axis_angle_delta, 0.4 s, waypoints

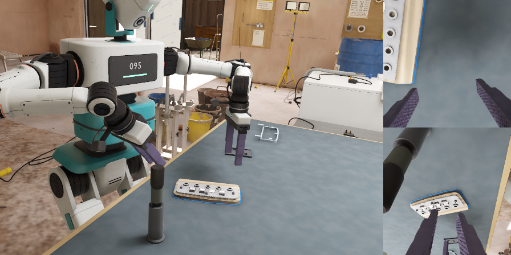R 396 -133 173, 0 64 -77, -100 0 0, 32. L 409 237 85, 1 -1 -100, -80 60 -1, 99. Base. Camera 1008 -716 566, -61 72 -33, 75 66 6

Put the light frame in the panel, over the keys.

right position: 0.0 0.0 0.0; rotation: -0.56 -0.79 -0.26 0.1
left position: -3.4 14.2 -0.5; rotation: 0.02 0.02 1.00 16.9
